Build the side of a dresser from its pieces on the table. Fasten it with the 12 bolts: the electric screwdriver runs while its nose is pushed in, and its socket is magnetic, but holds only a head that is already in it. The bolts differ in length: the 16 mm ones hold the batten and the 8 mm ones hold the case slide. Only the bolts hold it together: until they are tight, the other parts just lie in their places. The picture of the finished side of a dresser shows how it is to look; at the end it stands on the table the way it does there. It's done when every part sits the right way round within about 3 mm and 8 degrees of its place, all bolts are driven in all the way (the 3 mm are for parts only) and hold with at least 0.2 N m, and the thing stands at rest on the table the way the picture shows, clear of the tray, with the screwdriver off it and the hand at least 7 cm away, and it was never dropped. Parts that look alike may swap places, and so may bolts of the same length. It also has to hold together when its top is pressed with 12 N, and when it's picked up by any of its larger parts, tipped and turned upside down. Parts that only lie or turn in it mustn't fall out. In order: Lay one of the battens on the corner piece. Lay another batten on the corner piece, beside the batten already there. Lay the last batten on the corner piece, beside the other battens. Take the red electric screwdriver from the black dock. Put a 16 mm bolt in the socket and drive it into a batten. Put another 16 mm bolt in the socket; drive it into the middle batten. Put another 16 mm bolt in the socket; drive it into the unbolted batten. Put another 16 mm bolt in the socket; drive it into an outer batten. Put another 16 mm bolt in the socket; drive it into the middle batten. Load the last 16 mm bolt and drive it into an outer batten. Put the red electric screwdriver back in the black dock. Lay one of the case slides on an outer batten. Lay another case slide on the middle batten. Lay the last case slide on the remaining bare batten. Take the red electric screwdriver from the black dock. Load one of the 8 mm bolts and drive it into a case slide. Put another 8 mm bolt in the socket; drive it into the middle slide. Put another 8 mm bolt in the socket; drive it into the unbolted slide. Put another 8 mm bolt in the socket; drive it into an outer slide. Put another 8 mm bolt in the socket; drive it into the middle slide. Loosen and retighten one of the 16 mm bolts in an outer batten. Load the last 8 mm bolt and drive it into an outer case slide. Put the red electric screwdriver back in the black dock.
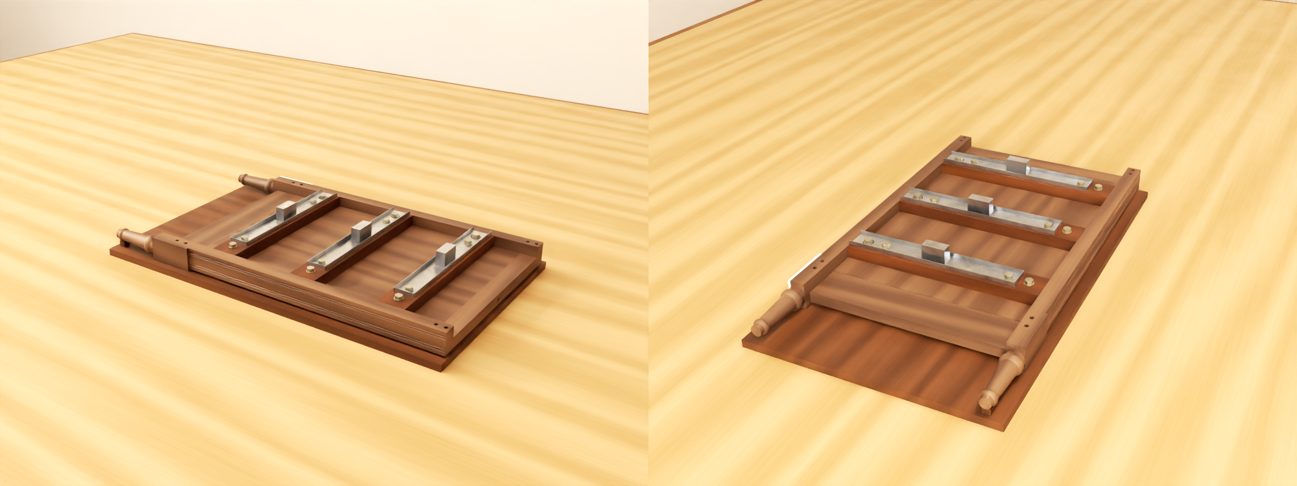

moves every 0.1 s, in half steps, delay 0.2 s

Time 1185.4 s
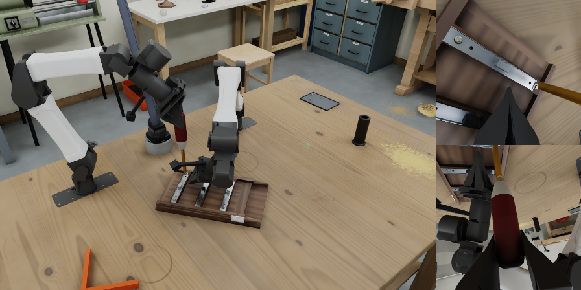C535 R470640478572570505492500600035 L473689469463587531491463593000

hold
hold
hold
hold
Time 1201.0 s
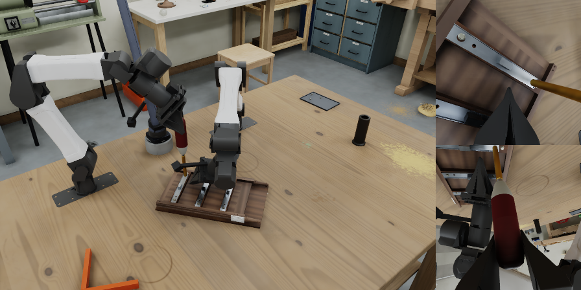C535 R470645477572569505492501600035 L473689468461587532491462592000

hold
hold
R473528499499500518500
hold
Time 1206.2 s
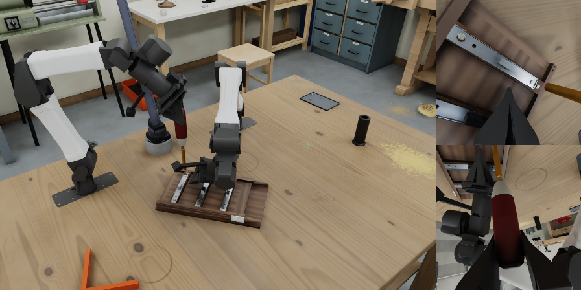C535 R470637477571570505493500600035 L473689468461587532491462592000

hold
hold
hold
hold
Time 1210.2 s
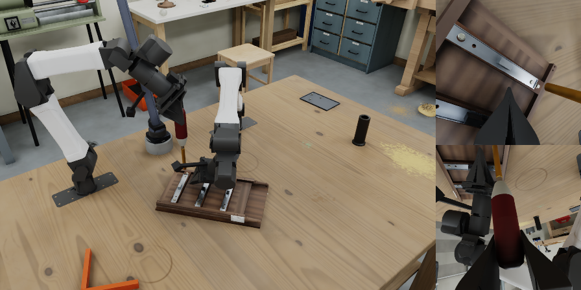C535 R470637477571570505493500600035 L473689468461586532491462592000

hold
hold
hold
hold
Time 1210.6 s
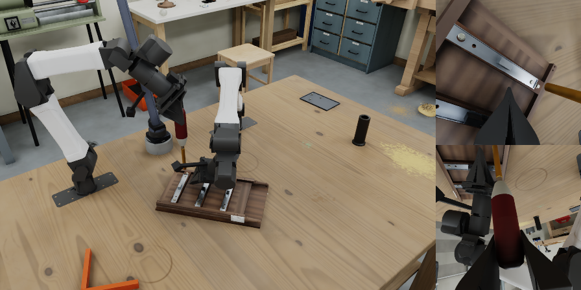C535 R470637477571570505493500600035 L473689468461586532491462592000

hold
hold
hold
hold
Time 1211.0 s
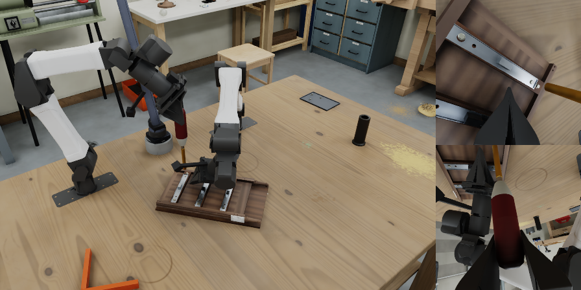C535 R470637477571570505493500600035 L473689468461586532491462592000

hold
hold
hold
hold
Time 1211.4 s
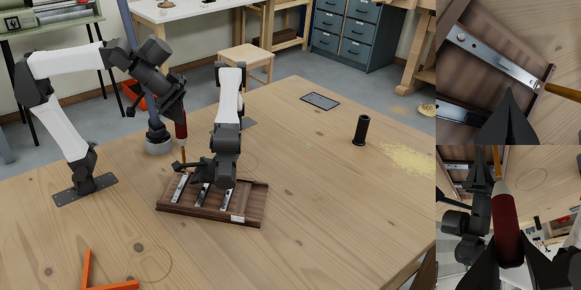C535 R470637477571570505493500600035 L473689468461586532491462592000

hold
hold
hold
hold
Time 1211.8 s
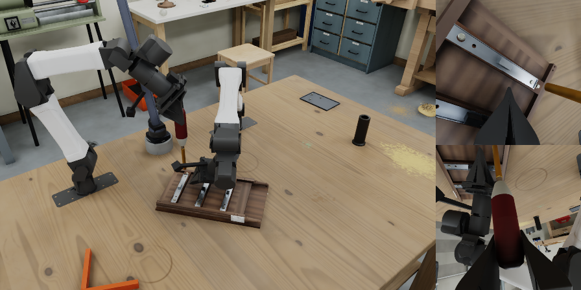C535 R470637477571570505493500600035 L473689468461586532491462592000

hold
hold
hold
hold
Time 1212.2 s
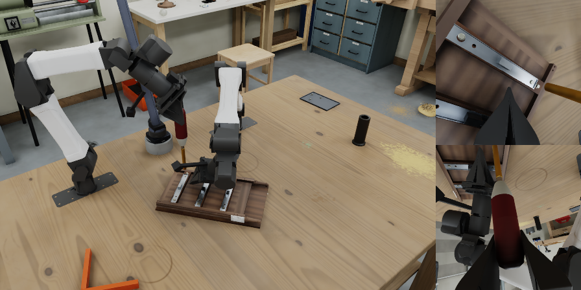C535 R470637477571570505493500600035 L473689468461586532491462592000

hold
hold
hold
hold
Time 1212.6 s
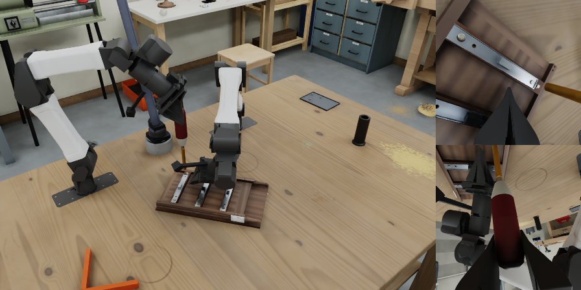C535 R470637477571570505493500600035 L473689468461586532491462592000

hold
hold
hold
hold
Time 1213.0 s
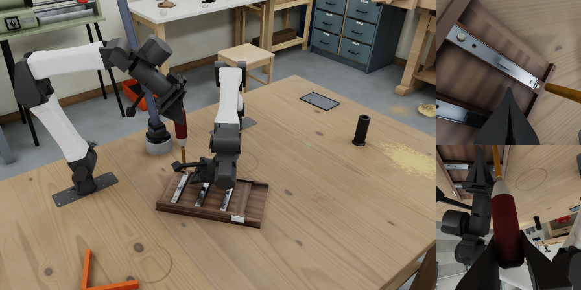C535 R470637477571570505493500600035 L473689468461586532491462592000

hold
hold
hold
hold
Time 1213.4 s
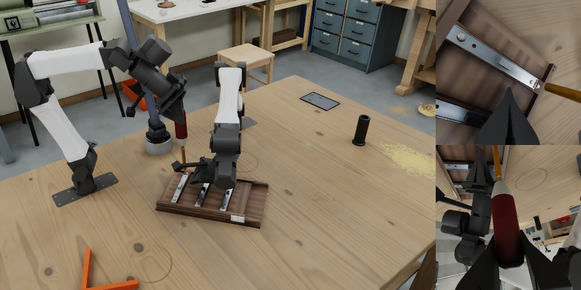C535 R470637477571570505493500600035 L473689468461586532491462592000

hold
hold
hold
hold
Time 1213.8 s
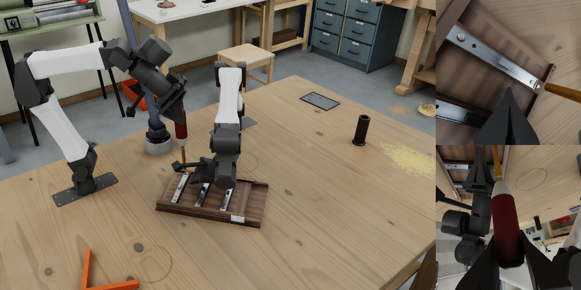C535 R470637477571570505493500600035 L473689468461586532491462592000

hold
hold
hold
hold
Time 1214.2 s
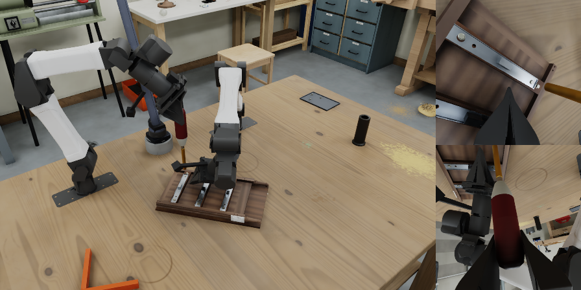C535 R470637477571570505493500600035 L473689468461586532491462592000

hold
hold
hold
hold
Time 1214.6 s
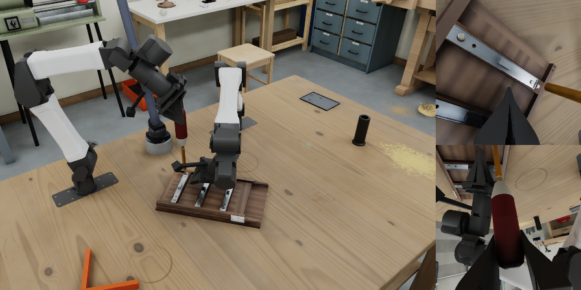C535 R470637477571570505493500600035 L473689468461586532491462592000

hold
hold
hold
hold
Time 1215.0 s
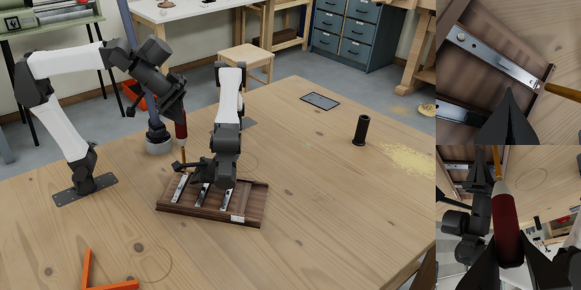C535 R470637477571570505493500600035 L473689468461586532491462592000

hold
hold
hold
hold
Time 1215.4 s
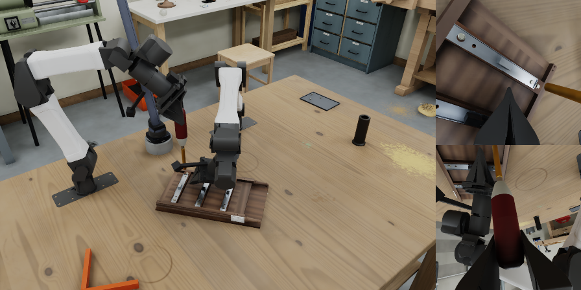C535 R470637477571570505493500600035 L473689468461586532491462592000

hold
hold
hold
hold
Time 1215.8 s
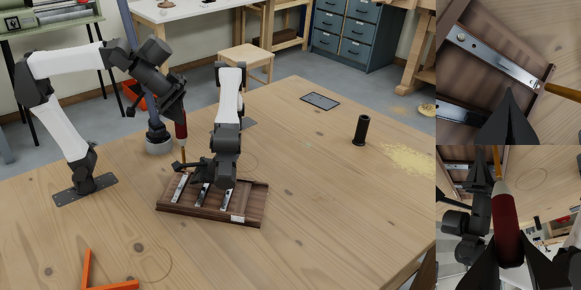C535 R470637477571570505493500600035 L473689468461586532491462592000

hold
hold
hold
hold
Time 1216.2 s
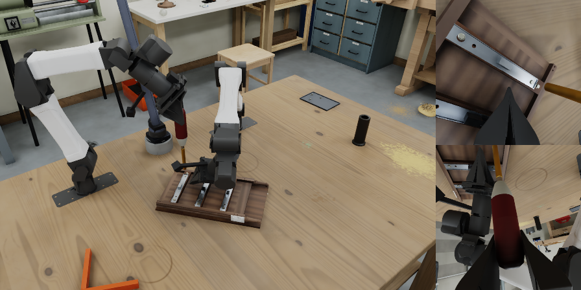C535 R470637477571570505493500600035 L473689468461586532491462592000

hold
hold
hold
hold
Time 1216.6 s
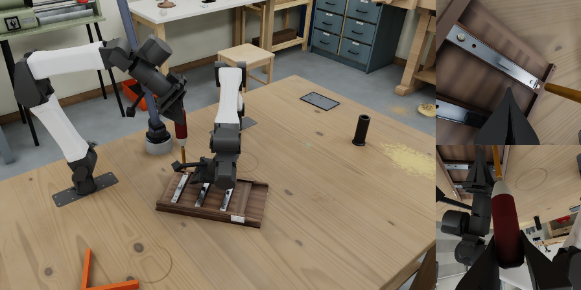C535 R470637477571570505493500600035 L473689468461586532491462592000

hold
hold
hold
hold
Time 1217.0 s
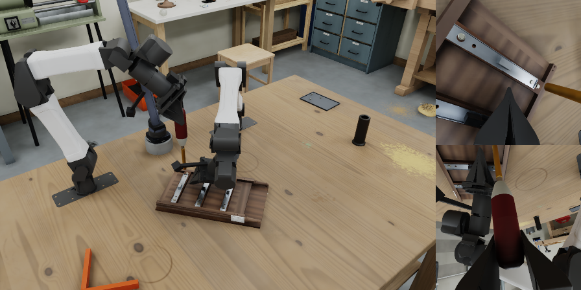C535 R470637477571570505493500600035 L473689468461586532491462592000

hold
hold
hold
hold
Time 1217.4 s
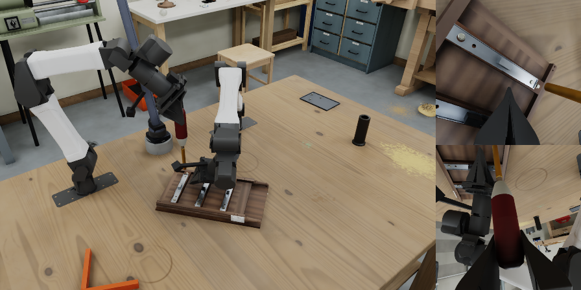C535 R470637477571570505493500600035 L473689468461586532491462592000

hold
hold
hold
hold
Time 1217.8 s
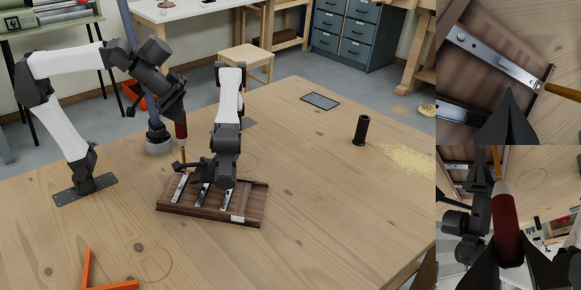C535 R470637477571570505493500600035 L473689468461586532491462592000

hold
hold
hold
hold
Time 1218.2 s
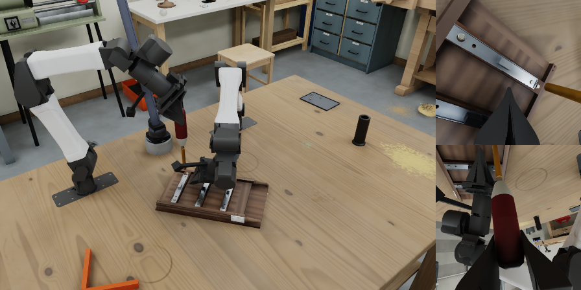C535 R470637477571570505493500600035 L473689468461586532491462592000

hold
hold
hold
hold
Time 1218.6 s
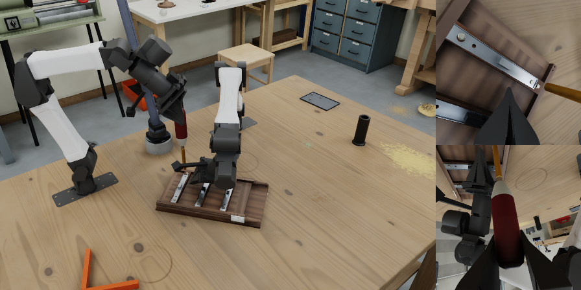C535 R470637477571570505493500600035 L473689468461586532491462592000

hold
hold
hold
hold
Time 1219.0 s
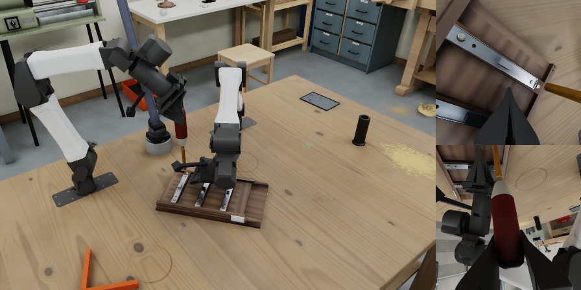C535 R470637477571570505493500600035 L473689468461586532491462592000

hold
hold
hold
hold
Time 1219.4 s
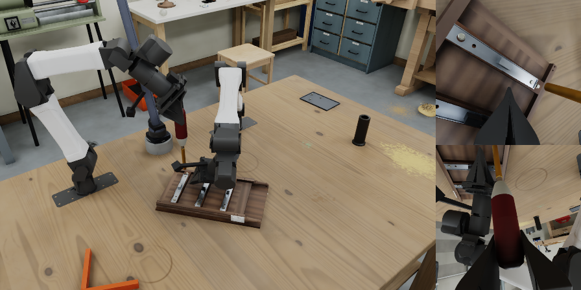C535 R470637477571570505493500600035 L473689468461586532491462592000

hold
hold
hold
hold
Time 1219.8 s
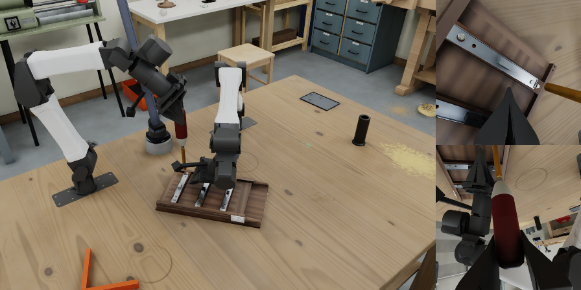C535 R470637477571570505493500600035 L473689468461586532491462592000

hold
hold
hold
hold
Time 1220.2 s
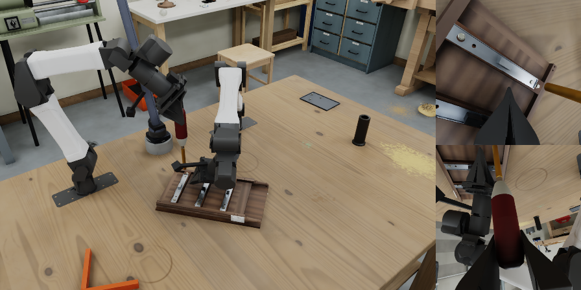C535 R470637477571570505493500600035 L473689468461586532491462592000

hold
hold
hold
hold
